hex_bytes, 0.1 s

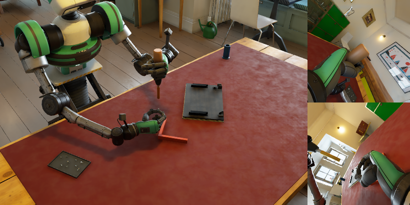R 25 833 1119, 42 -15 90, 91 5 -42, 0, tips 18 39 106, 19 52 108, 7 43 70, -10 41 62, -21 40 57. L -37 601 1078, -85 -1 -53, -53 1 85, 0, tips 14 -44 122, 23 -45 124, 5 -46 123, -9 -35 68, -22 -35 66. Base. Camera 1720, 0 58 82, 100 0 0

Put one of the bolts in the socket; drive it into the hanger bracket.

800800800800800800FF580080080080080080080080080080080080080080080076C7F98028267F77F6FFF800800800800800800800800800800800800800800800800800800
